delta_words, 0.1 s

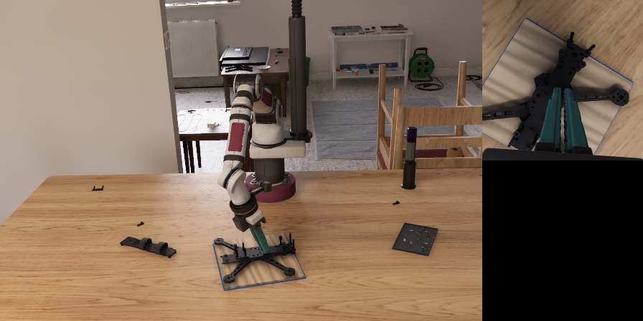R 16 786 1278, 29 94 19, 58 -1 -81, 4. Camera 830, -2 38 92, 100 6 0

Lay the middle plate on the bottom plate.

R down 1 close 3
